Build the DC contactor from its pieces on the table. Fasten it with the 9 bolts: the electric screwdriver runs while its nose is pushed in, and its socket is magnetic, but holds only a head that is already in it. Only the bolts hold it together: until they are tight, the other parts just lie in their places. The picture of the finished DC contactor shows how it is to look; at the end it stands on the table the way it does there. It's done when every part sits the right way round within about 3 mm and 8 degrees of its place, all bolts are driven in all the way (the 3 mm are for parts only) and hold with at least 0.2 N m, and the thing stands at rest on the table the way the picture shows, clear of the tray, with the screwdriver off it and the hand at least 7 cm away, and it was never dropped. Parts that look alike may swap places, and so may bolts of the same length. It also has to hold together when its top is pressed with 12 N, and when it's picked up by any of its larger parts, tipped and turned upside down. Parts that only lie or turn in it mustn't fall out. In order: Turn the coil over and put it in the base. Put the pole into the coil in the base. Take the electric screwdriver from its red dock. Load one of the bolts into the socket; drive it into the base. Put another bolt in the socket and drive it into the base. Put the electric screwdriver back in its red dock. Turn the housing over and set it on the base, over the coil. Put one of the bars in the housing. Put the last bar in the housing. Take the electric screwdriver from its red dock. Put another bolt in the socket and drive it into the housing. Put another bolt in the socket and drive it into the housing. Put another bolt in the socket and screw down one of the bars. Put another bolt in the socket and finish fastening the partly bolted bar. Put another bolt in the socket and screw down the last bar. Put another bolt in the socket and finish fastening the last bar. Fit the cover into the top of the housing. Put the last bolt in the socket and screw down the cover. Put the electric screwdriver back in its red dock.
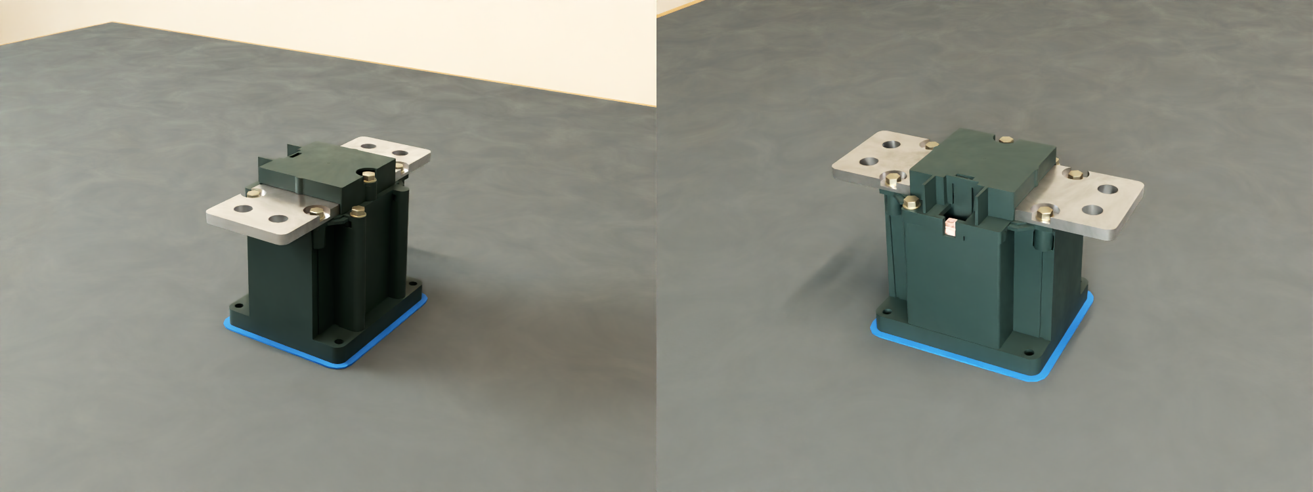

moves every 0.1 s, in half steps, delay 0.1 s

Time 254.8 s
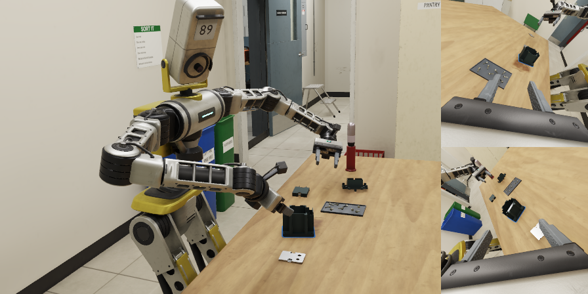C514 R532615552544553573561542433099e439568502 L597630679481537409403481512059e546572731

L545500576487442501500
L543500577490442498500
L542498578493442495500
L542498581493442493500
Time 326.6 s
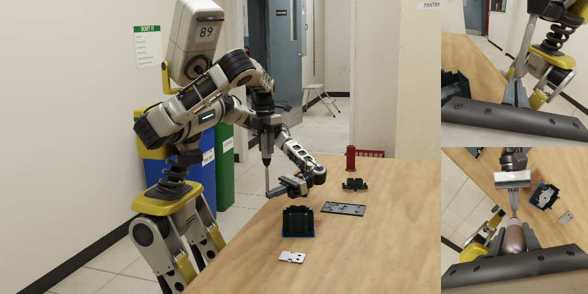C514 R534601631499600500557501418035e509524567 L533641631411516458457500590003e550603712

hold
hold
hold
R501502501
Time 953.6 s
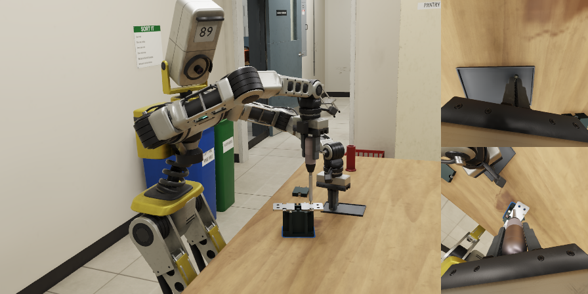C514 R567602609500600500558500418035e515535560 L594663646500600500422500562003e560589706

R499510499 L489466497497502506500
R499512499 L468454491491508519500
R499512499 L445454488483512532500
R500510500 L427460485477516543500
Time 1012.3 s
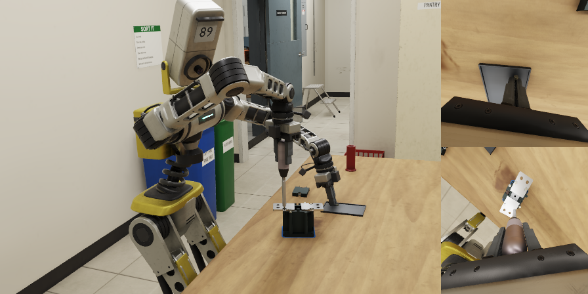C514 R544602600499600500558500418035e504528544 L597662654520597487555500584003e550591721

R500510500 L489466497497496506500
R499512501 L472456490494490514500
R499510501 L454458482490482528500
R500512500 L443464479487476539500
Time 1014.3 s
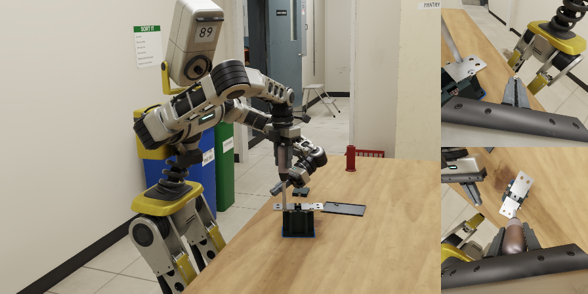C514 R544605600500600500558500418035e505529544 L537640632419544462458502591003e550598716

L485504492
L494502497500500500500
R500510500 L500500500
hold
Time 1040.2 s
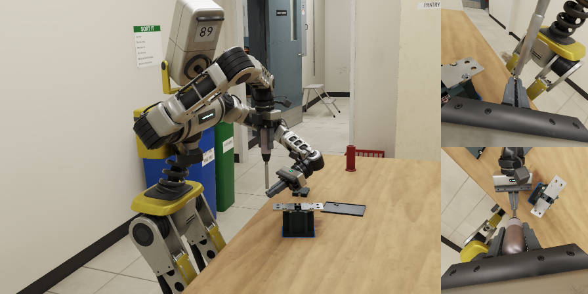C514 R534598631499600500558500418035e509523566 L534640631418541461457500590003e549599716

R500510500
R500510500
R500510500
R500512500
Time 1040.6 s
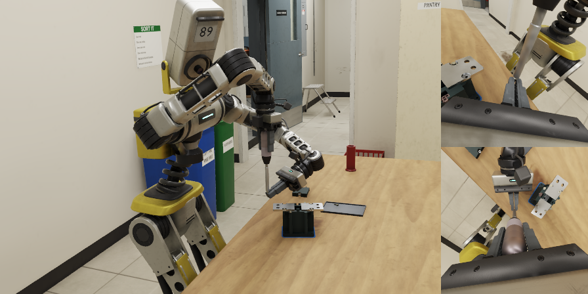C514 R534600631499600500558500418035e509524567 L534641631418542462457499590003e549599716

R500512500
hold
R499508501
hold
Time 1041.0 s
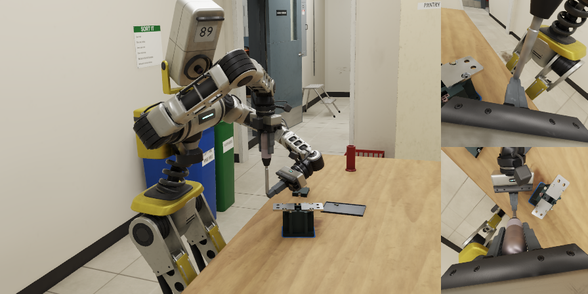C514 R534602631499600500558500418035e510524567 L534641631418542461457499590000e549599716

hold
hold
hold
R501498501
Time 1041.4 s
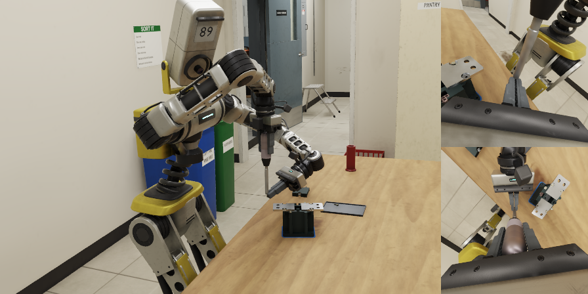C514 R534602631499600500558500418035e510524567 L534641631418542462457500591003e549599716

R500492500
hold
hold
hold
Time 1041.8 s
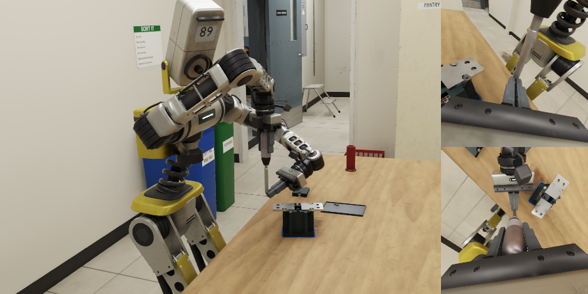C514 R533601631499600500558500418035e510524567 L534640631418542461458500591003e549599716

hold
hold
hold
hold
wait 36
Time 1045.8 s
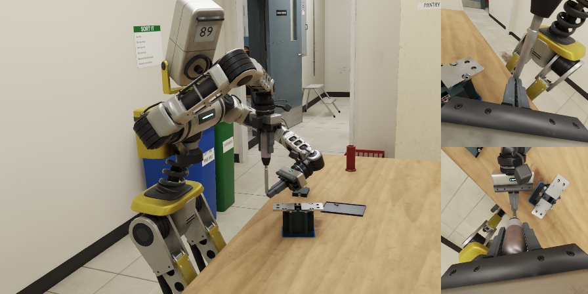C514 R533601631499600500558500418035e510524567 L534640631418542461457500590003e549599716

hold
hold
hold
hold
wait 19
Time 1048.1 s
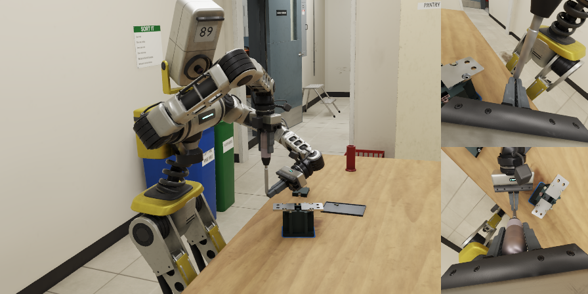C514 R533601631499600500558500418035e510524567 L534640631418542461457500590003e549599716

hold
hold
hold
hold
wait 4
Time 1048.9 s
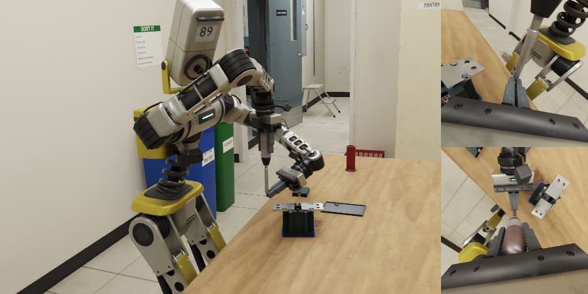C514 R533601631499600500558500418035e510524567 L534640631418542461457500590003e549599716

hold
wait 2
R501498501
L500498500
hold
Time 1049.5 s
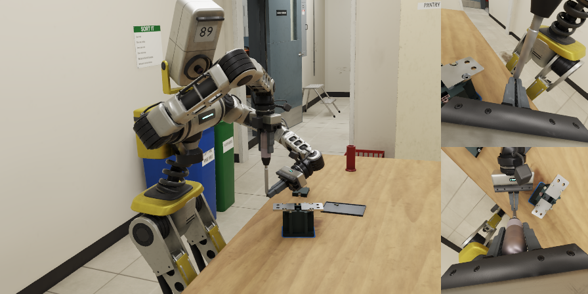C514 R533601631499600500558500418035e510524567 L534640631418542461457500590003e549599716

hold
hold
hold
hold
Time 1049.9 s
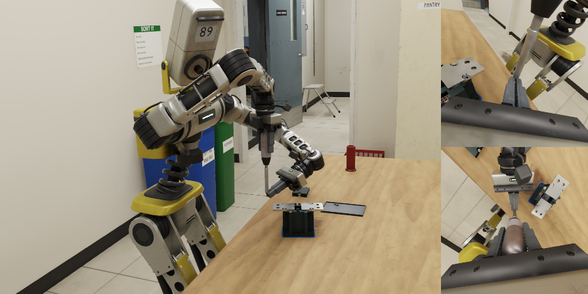C514 R534601631499600500558500418035e510524567 L534640631418542461457500590003e549599716

hold
hold
hold
hold
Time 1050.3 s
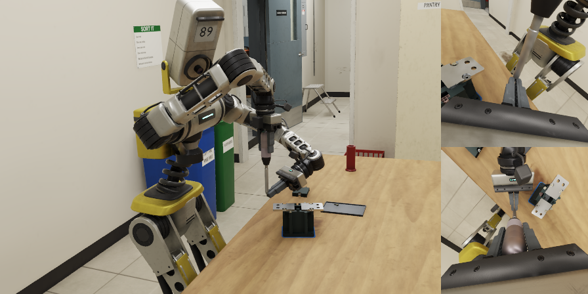C514 R534601631499600500558500418035e510524567 L534640631418542461457500590003e549599716

hold
hold
hold
hold
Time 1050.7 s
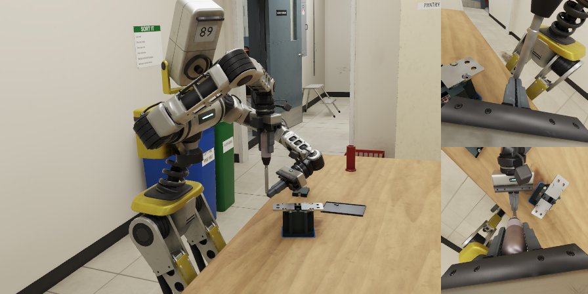C514 R534601631499600500558500418035e510524567 L534640631418542462457500590002e549599716

hold
R500500500
hold
hold
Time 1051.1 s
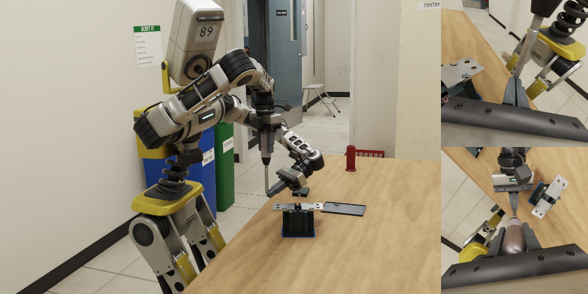C514 R534601631499600500558500418035e510524567 L534640631418542461457500590002e549599716

hold
hold
hold
hold
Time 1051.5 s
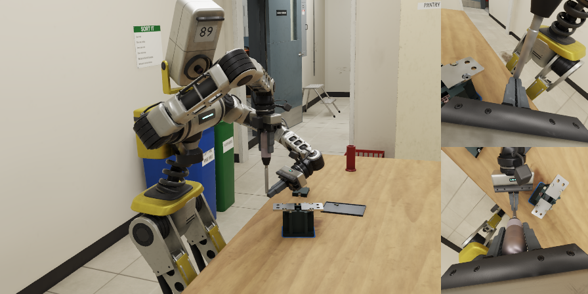C514 R534601631499600500558500418035e510524567 L534640631418542461457500590002e549599716

hold
hold
hold
hold
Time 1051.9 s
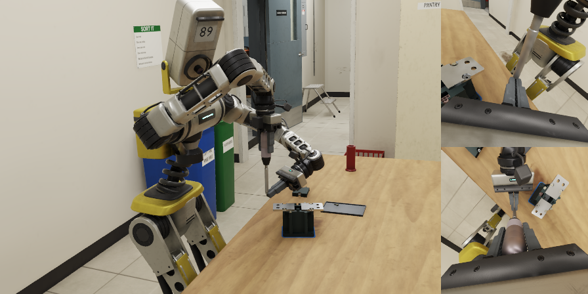C514 R534601631499600500558500418035e510524567 L534640631418542461457500590002e549599716

hold
hold
hold
hold
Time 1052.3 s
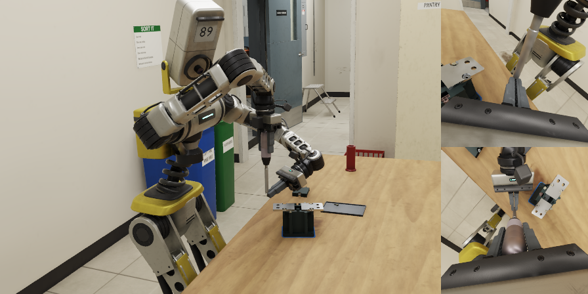C514 R534601631499600500558500418035e510524567 L534640631418542461457500590002e549599716

hold
hold
hold
hold
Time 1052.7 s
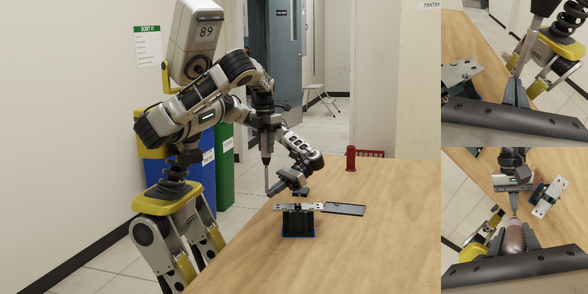C514 R534601631499600500558500418035e510524567 L534640631418542461457500590002e549599716

hold
hold
hold
hold
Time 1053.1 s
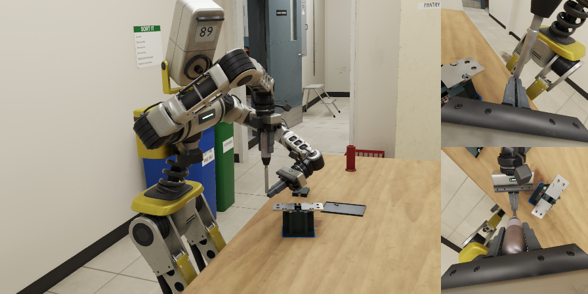C514 R533601631499600500558500418035e510524567 L534640631418542461457500590002e549599716

L500500500499500501514
L499500499500500500510
hold
hold
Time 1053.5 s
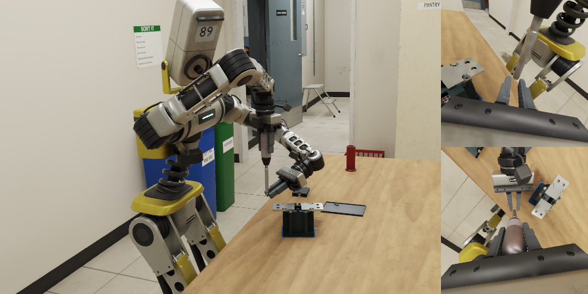C514 R534601631499600500558500418035e510524567 L534640631418541461457500590015e549599716

hold
R500490500 L507498505
R500478500e490488501 L519492509
R506472489 L533486521503498497500
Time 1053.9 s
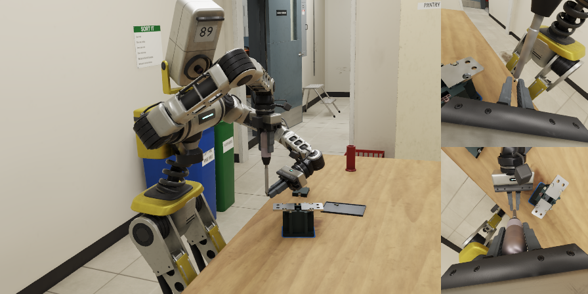C514 R534600631499600500558500418035e510524567 L535640631418542461457500590012e549599716

R518476473 L545486535510498493540
R532484449 L550492546523494484540
R546492428 L550502557537490475540
R546498426 L547508566544486468533
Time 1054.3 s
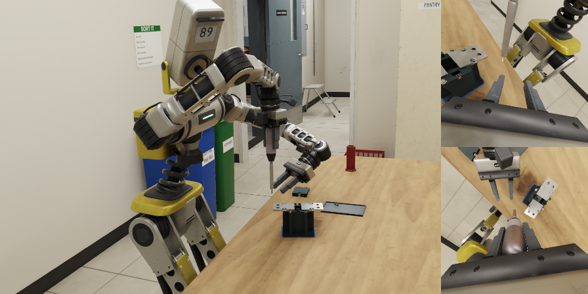C514 R539596624499600500558500418035e508523562 L544638640423553464454492588052e550595719

R538504435 L546512569547482465500
R526510457 L545514570544480465500
R512516481 L543516571541478462500
R504518496 L542518573540476461500
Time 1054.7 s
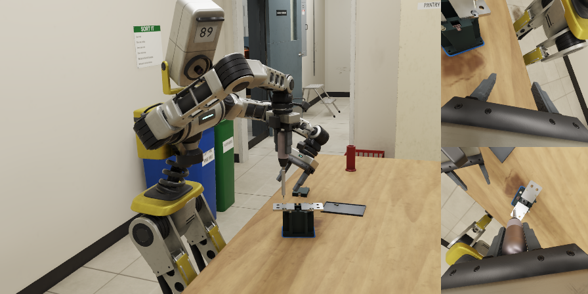C514 R546598612499600500558501418035e507526553 L554641655444580477439478576075e548585726

R500516500 L542518573537476461500
R500508500 L542518573533474459500
R500502500 L541520571532472458500
L538524571529472457500
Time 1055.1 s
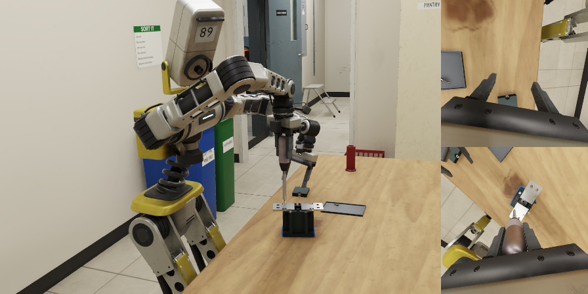C514 R546601611499600500558500418035e508527553 L563645670474596493419482556075e542577734

L538530568526472457500
L530534557521478464500
L521536541512488478500
L512534525506494489500
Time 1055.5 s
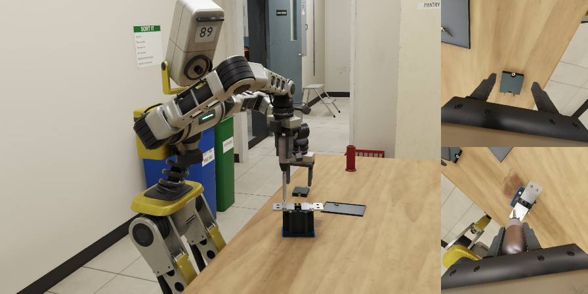C514 R546601612499600500558500418035e508528553 L570651683501600508408498539075e537573738

L505528512
L500518500
hold
L500500500
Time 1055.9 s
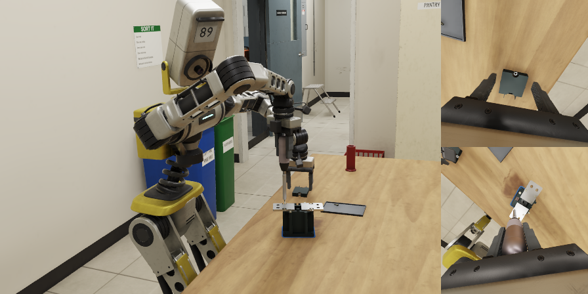C514 R546601612499600500558500418035e508527553 L571656686504599510407500537075e536574738

hold
hold
hold
hold
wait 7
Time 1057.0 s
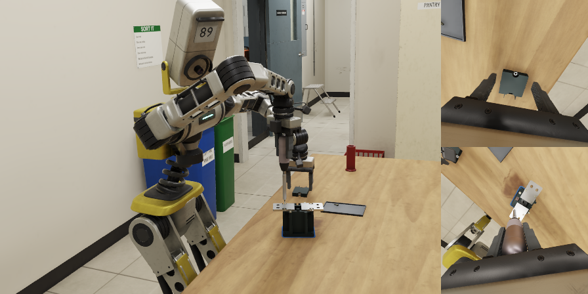C514 R546601612499600500558500418035e508527553 L571656686504599510407500537075e536574738

hold
hold
hold
hold
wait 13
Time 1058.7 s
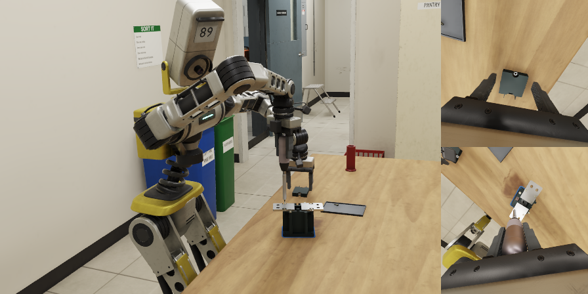C514 R546601612499600500558500418035e508527553 L571656686504599510407500537075e536574738

hold
hold
hold
hold
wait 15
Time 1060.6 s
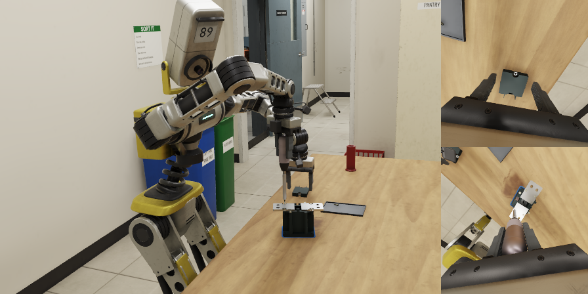C514 R546601612499600500558500418035e508527553 L571656686504599510407500537075e536574738

hold
hold
hold
hold
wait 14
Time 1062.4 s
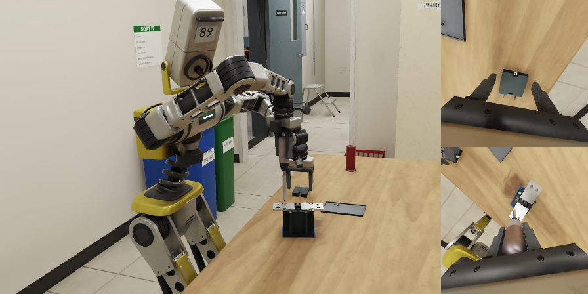C514 R546601612499600500558500418035e508527553 L571656686504599510407500537075e536574738

hold
hold
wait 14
R499500501 L500508500
L500518503
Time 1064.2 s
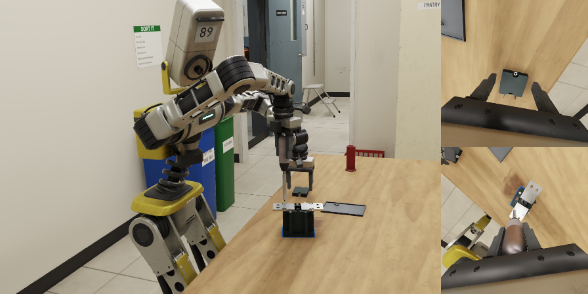C514 R546601612499600500558500418035e508527553 L571656686504599510407500537075e536574738

R497502500 L501524504
L501522501
R500502500 L500514500
R500502500
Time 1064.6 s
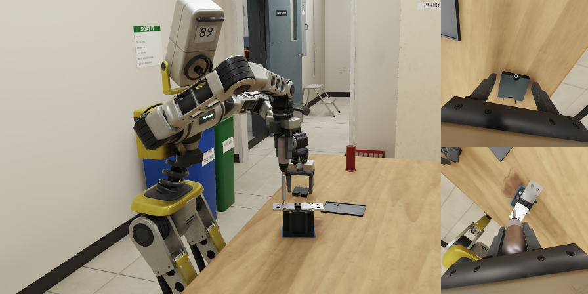C514 R546601612499600500558500418035e508528553 L571660686504599510407500537075e537576738

R500502500
R500502500 L500500500
hold
hold
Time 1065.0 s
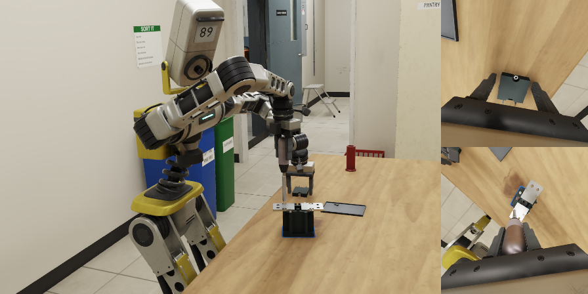C514 R546602612499600500558500418035e508528553 L571661686504599510407500537075e537576738

L500500500500500500472
hold
hold
hold
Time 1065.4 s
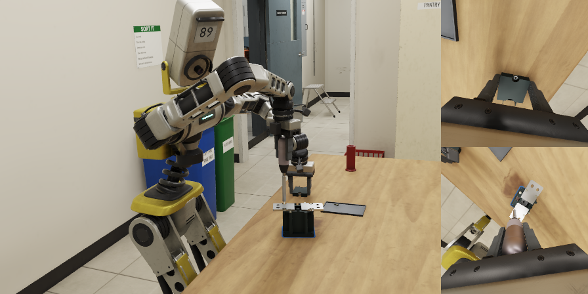C514 R546602612499600500558500418035e508528553 L572661686504599510407500537059e537576738

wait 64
R500502500
R500508500
R500512500
R500512500
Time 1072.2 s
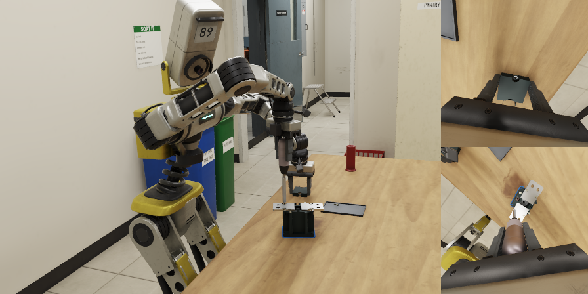C514 R546604612499600500558500418035e509528553 L572661686504599510407500537059e537576738

R499510501
R499512501
R500512500 L500500500
hold
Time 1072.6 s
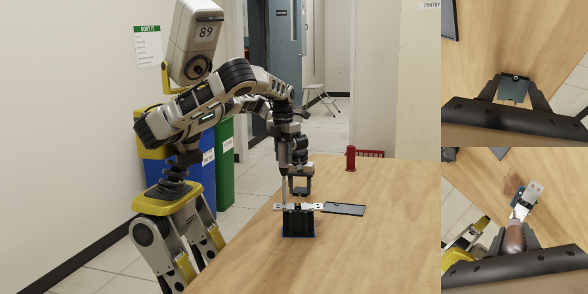C514 R546605612500600499558500418035e509529554 L571661686504599510407500537059e537576738

hold
R500508500
hold
R500510500
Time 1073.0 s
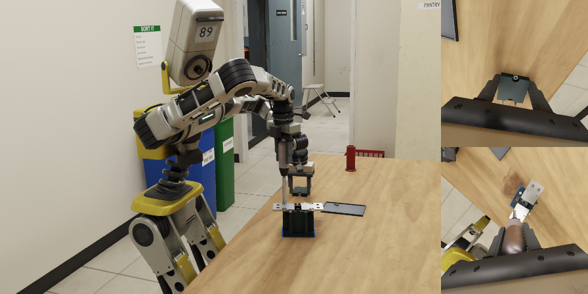C514 R546605612499600500558500418035e509529554 L571661686504599510407500537059e537576738

hold
hold
hold
hold
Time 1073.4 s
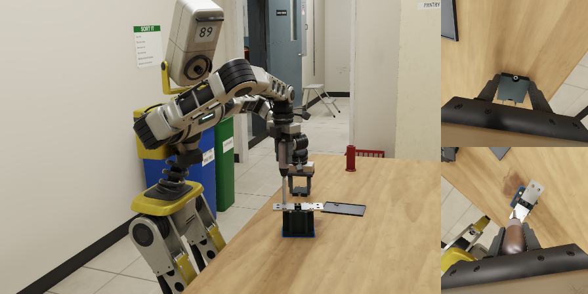C514 R546605612499600500558500418035e509529554 L571661686504599510407500537059e537576738

R500510500
hold
hold
hold
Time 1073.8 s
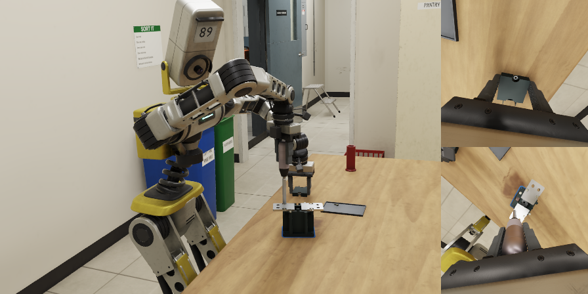C514 R546605612499600500558500418035e509529554 L571661686504599510407500537059e537576738

R500510500
hold
R499510499
hold
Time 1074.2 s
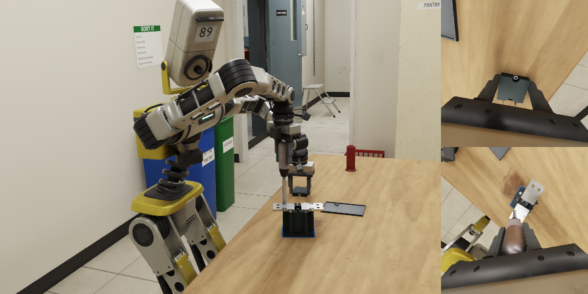C514 R546606612499600500558500418035e509530554 L571661686504599510407500537059e537576738

R500510500
hold
R500510500
hold
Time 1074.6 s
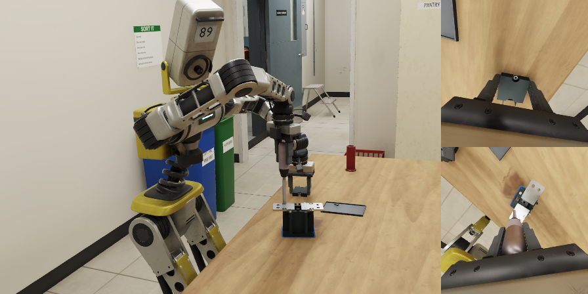C514 R546606612499600500558500418035e510530554 L571661686504599510407500537059e537576738

hold
hold
R500510500
hold
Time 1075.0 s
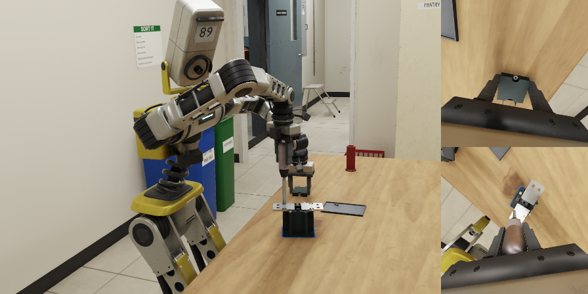C514 R546606612500600500558500418035e510530554 L571661686504599510407500537059e537576738

R500510500
hold
hold
hold
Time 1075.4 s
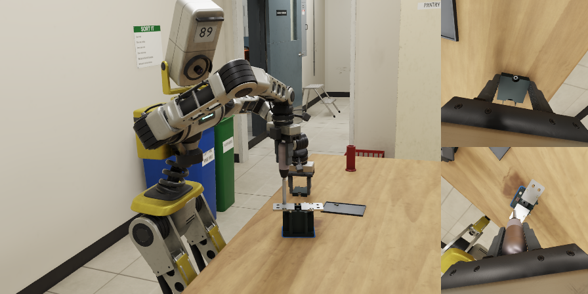C514 R546606612500600500558500418035e510530554 L571661686504599510407500537059e537576738

hold
hold
hold
hold
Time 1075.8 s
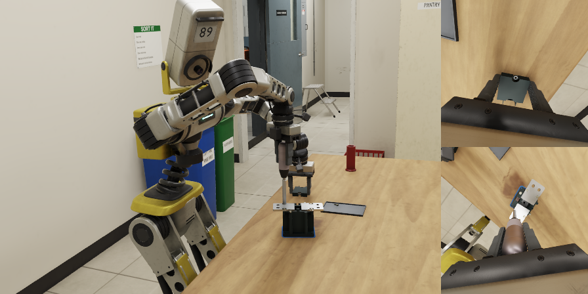C514 R546606612500600500558500419034e510530554 L571661686504599510407500537059e537576738

hold
hold
hold
hold
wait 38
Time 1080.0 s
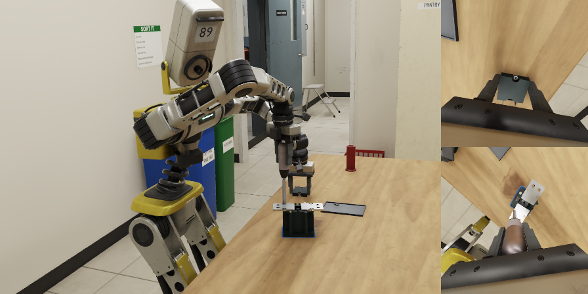C514 R546606612500600500558500418035e510530554 L571661686504599510407500537059e537576738

hold
hold
hold
hold
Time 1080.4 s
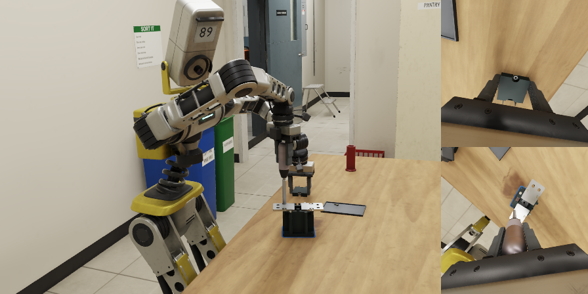C514 R546606612500600500558500418035e510530554 L571661686504599510407500537059e537576738

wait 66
R500502500 L500492500
R500492500 L500478500
R499480499 L499464487
R497470497e489482497 L494456467500498500500
